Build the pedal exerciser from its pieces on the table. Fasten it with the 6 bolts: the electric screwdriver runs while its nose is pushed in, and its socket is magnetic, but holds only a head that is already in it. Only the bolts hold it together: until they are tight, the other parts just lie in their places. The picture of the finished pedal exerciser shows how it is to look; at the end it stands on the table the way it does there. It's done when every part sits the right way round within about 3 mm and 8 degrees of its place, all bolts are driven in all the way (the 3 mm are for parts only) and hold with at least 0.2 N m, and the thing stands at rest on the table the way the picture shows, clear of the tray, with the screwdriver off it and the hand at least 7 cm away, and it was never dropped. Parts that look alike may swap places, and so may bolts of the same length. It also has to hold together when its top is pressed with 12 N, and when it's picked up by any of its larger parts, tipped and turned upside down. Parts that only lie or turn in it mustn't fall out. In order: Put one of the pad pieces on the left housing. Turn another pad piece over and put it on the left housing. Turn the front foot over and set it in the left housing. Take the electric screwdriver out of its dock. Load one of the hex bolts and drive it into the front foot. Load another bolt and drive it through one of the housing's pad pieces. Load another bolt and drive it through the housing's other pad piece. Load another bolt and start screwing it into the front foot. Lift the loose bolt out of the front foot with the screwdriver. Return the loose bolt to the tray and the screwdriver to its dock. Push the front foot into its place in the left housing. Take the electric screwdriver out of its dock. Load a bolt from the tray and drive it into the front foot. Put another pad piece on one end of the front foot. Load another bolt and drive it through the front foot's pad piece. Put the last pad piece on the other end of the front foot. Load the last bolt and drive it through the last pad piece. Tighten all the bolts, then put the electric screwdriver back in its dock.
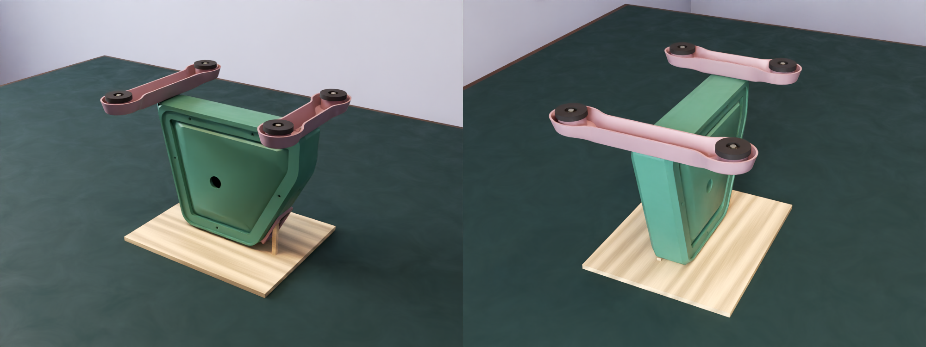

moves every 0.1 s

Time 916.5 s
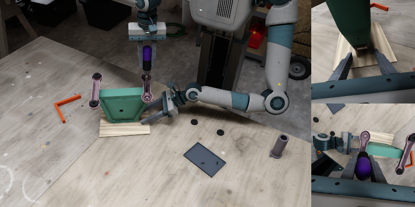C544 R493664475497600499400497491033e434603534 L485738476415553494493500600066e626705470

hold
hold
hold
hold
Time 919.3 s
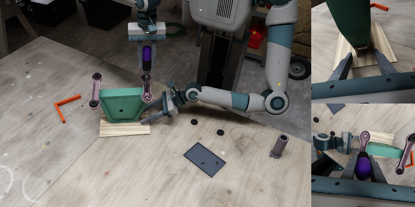C544 R493664475498600499400498491033e434603534 L485738476415553494493500600066e626705470

R500498500501500498533
hold
R499498500
hold
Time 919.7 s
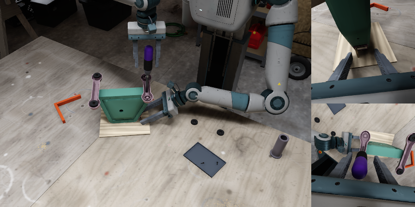C544 R493663475498600500400498492066e434603534 L485738476415553494493500600066e626705470

hold
R500499500
R501496501499500500500
R501492502498500501500
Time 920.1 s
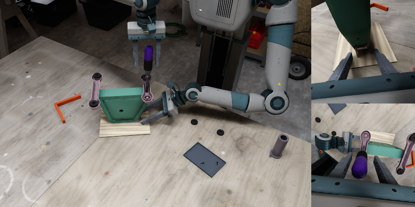C544 R494663475499600500400499492066e434603534 L485738476415553494493500600066e626705470

R501490502498500502500
R501490502498500502500
R501492502498500502500
R501495501
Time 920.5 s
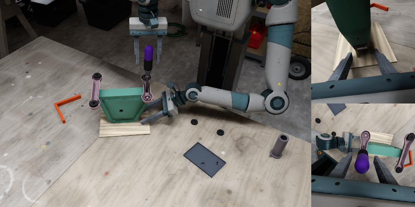C544 R494660476497600497400497492066e434601535 L485738476415553494493500600066e626705470

hold
hold
hold
R499500500
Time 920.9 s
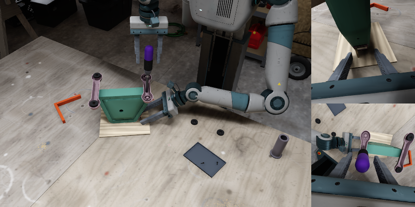C544 R495660476497600497400496492066e434600535 L485738476415553494493500600066e626705470

hold
hold
hold
hold
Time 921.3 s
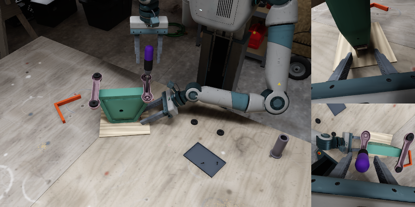C544 R495660476497600497400496492066e434600535 L485738476415553494493500600066e626705470

hold
hold
hold
hold
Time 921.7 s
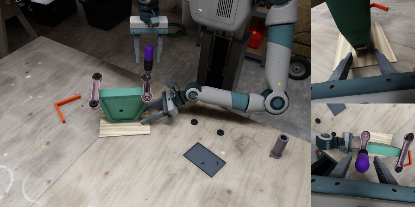C544 R495660476497600497400496492066e434600535 L485738476415553494493500600066e626705470

hold
hold
hold
hold
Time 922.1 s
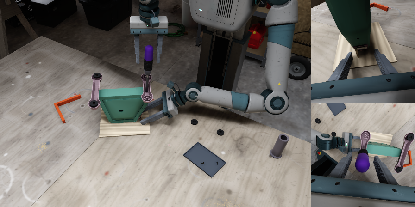C544 R495660476497600497400496492066e434600535 L485738476415553494493500600066e626705470

hold
hold
hold
hold
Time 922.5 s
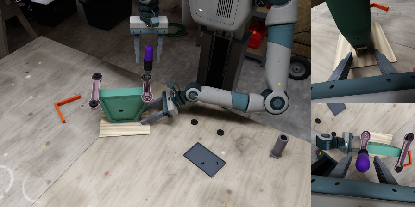C544 R495660476497600497400496492066e434600535 L485738476415553494493500600066e626705470

hold
hold
hold
hold
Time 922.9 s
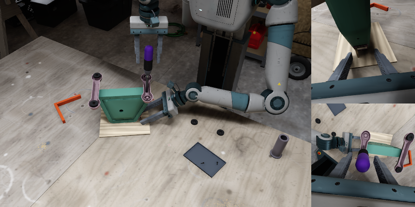C544 R495660476497600497400496492066e434600535 L485738476415553494493500600066e626705470

hold
hold
hold
hold
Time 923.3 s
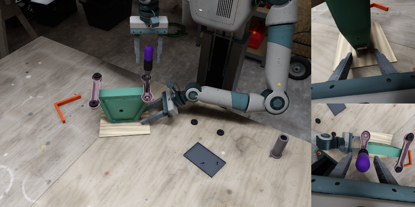C544 R495660476497600497400496492066e434600535 L485738476415553494493500600066e626705470

hold
hold
hold
hold
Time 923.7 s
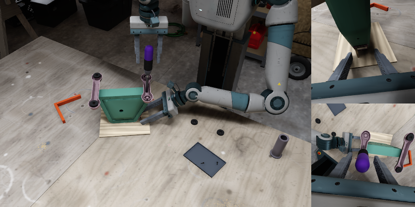C544 R495660476497600497400496492066e434600535 L485738476415553494493500600066e626705470

hold
hold
hold
hold
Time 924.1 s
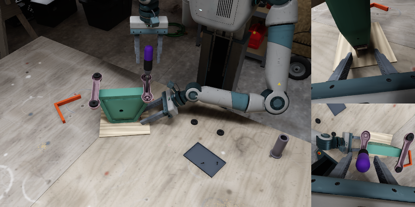C544 R495660476497600497400496492066e434600535 L485738476415553494493500600066e626705470

hold
hold
hold
hold
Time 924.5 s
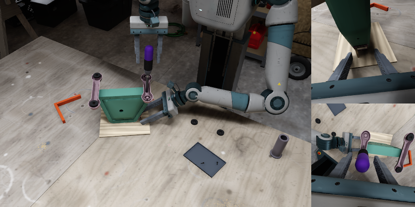C544 R495660476497600497400496492066e434600535 L485738476415553494493500600066e626705470

hold
hold
hold
hold
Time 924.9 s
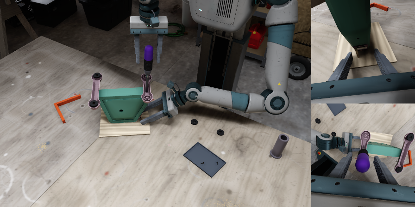C544 R495660476497600497400496492066e434600535 L485738476415553494493500600066e626705470

hold
hold
hold
hold
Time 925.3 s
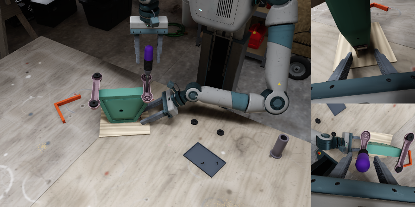C544 R495660476497600497400496492066e434600535 L485738476415553494493500600066e626705470

hold
hold
hold
R499501499500500501500
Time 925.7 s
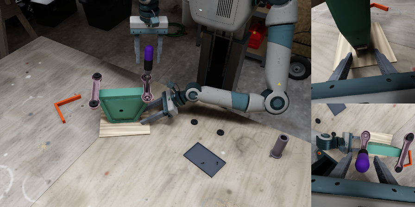C544 R495660476497600497400496492066e434600535 L485738476415553494493500600066e626705470

R499501498500500503460
R499501497500500503460
R499501498500500502460
R499501499500500500490
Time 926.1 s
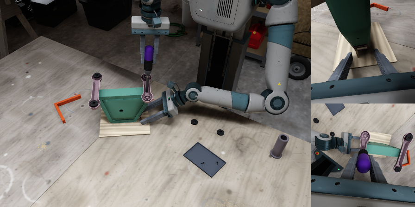C544 R495660475494600497401494492033e435600533 L485738476415553494493500600066e626705470

R498501499500500500490
R498501499500500500490
hold
hold
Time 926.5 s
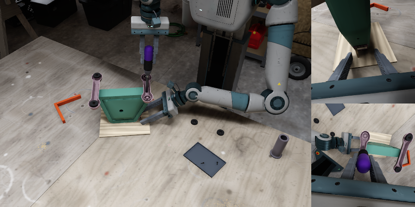C544 R495660475495600497401494492032e435600533 L485738476415553494493500600066e626705470

hold
hold
hold
hold
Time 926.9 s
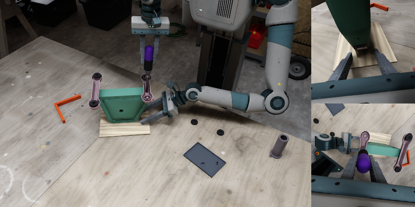C544 R495660475494600497401494492033e435600533 L485738476415553494493500600066e626705470

hold
hold
hold
hold
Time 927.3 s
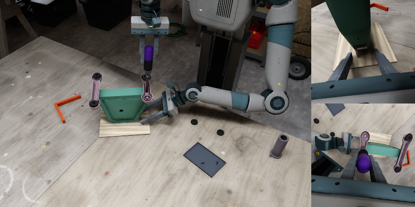C544 R495660475495600497401494492032e435600533 L485738476415553494493500600066e626705470

hold
hold
hold
hold
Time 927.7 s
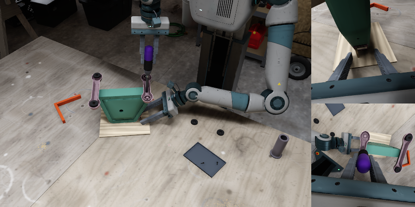C544 R495660475494600497401494492033e435600533 L485738476415553494493500600066e626705470

hold
hold
hold
hold
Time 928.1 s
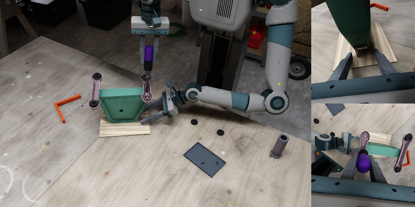C544 R495660475494600496401494492033e435600533 L485738476415553494493500600066e626705470

R497503499
R496504499
R495505499
R495505499
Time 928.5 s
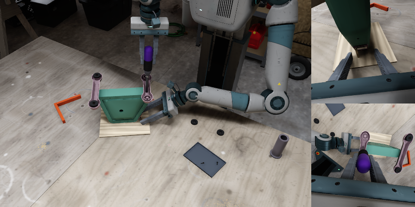C544 R495660475495600497401495491033e435600534 L485738476415553494493500600066e626705470

R495504500
hold
R496504499
R496503499
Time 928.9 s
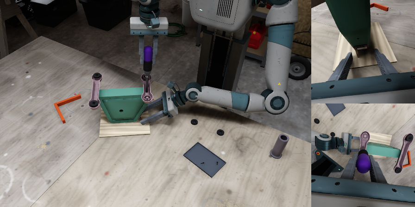C544 R494660475496600496400495491033e434601534 L485738476415553494493500600066e626705470

R496504499
R496503500
hold
hold
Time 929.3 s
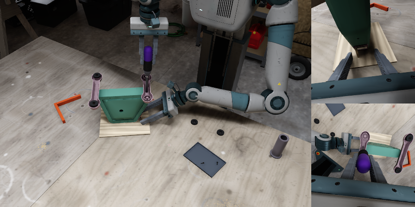C544 R494660475496600496400495491033e435601534 L485738476415553494493500600066e626705470

hold
R496503499
hold
hold
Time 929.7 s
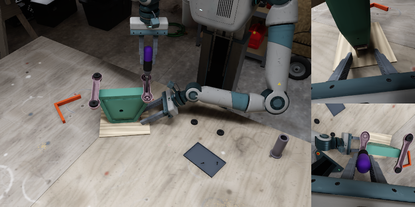C544 R494660475496600496400495491033e434601534 L485738476415553494493500600066e626705470

hold
R496503500
R495503500500500500500
R494503500500500499500
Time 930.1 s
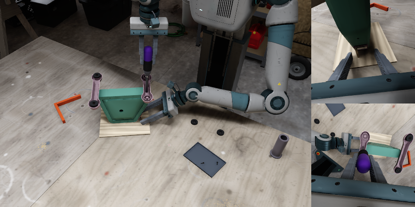C544 R494660475496600496400496491033e434601534 L485738476415553494493500600066e626705470

R493503500
R494503500501500500500
hold
hold
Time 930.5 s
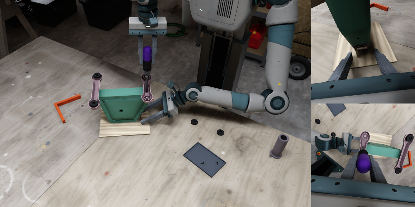C544 R494660475497600496400497491033e434601535 L485738476415553494493500600066e626705470

hold
hold
hold
hold
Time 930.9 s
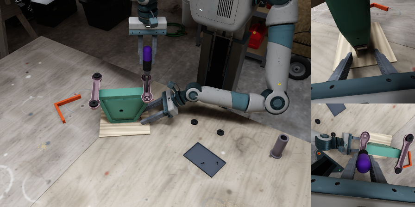C544 R494660475497600496400497491033e434601535 L485738476415553494493500600066e626705470

hold
hold
hold
hold
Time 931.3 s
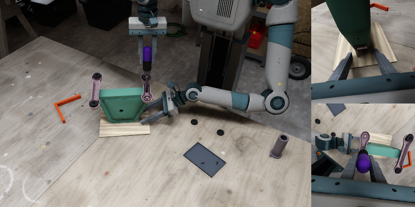C544 R494660475497600496400497491033e434601535 L485738476415553494493500600066e626705470

hold
hold
hold
R495504500
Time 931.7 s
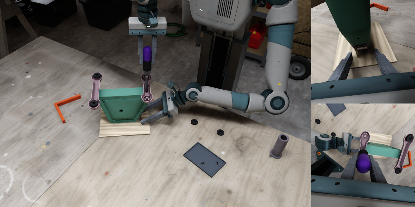C544 R494660475497600496400497491033e434601535 L485738476415553494493500600066e626705470

R494504500501501500500
R493504499501501499500
R493504500e498500503
hold
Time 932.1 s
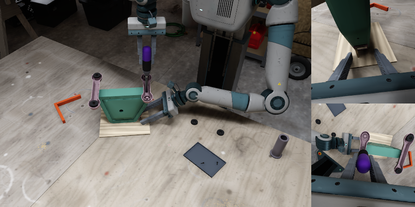C544 R493660475498600496400498491033e433602536 L486738476415553494493500600066e626705470

R494504500501500500500
hold
hold
hold
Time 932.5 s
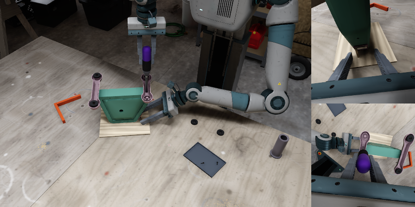C544 R493660475498600496400498491033e433601536 L486738476415553494493500600066e626704470

hold
hold
hold
hold
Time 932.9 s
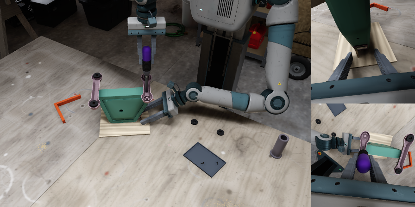C544 R493660475498600496400498491033e433601536 L486738476415553494493500600066e626704470

hold
hold
hold
hold
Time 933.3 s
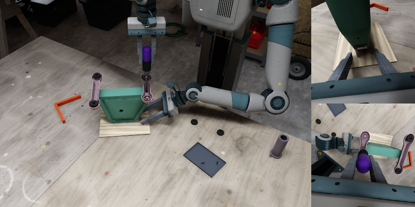C544 R493660475498600496400498491033e433601536 L486738476415553494493500600066e626704470

hold
hold
R493504500501501499500
R492505499
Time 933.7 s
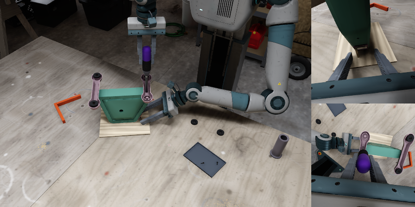C544 R493660475499600496400498491033e433601536 L486738476415553494493500600066e626704470

R491505499
hold
hold
hold
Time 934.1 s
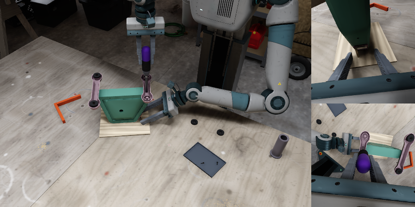C544 R493660475500600496400499491033e433602537 L486738476415553494493500600066e626704470

hold
hold
hold
hold
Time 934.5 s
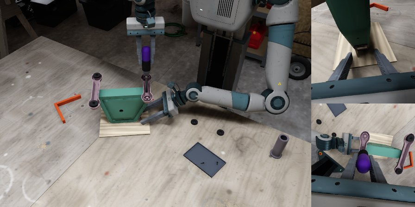C544 R493660475499600496400499491033e432602537 L486738476415553494493500600066e626704470

hold
hold
hold
hold
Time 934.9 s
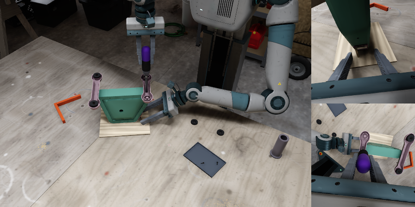C544 R493660475500600496400499491033e432602537 L486738476415553494493500600066e626704470

hold
hold
hold
R492505500
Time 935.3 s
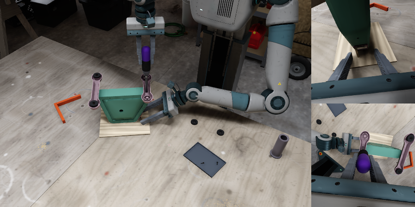C544 R493660475500600496400499491033e432602537 L486738476415553494493500600066e626704470

R491505500501500499500
hold
R490506499
R490506499
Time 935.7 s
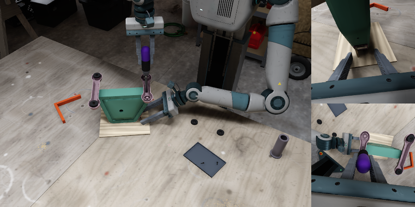C544 R492660475500600496400500491033e432602538 L486738476415553494493500600066e626704470

R490506499502501499500
hold
hold
hold
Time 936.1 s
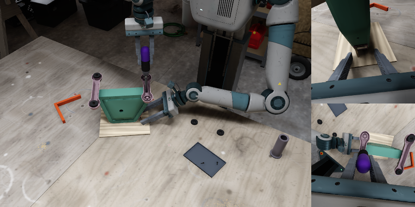C544 R492661475501600496400501491033e432602538 L486738476415553494493500600066e626704470

hold
hold
hold
hold
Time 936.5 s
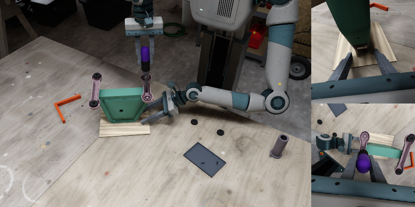C544 R492661475501600496400501491033e432603538 L486738476415553494493500600066e626704470

hold
hold
hold
hold
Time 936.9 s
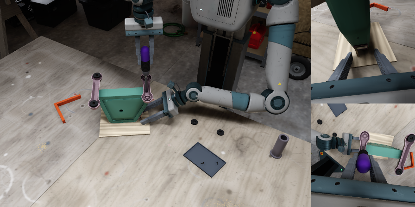C544 R492661475501600496400501491033e432603538 L486738476415553494493500600066e626704470

hold
hold
R490505499501501499500
hold
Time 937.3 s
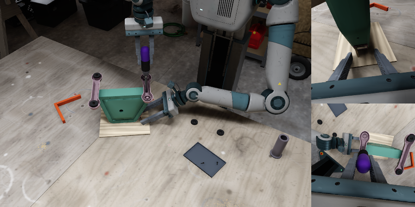C544 R492660475502600496400501491033e432603538 L486738476415553494493500600066e626704470

R488506499
R488506499501500499500
hold
R489506499
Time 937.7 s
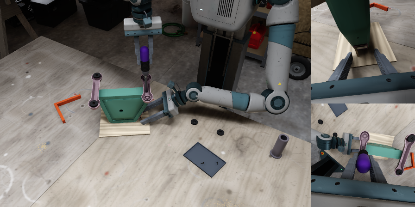C544 R492661475503600496400502491033e431603539 L486738476415553494493500600066e626704470

hold
hold
hold
hold
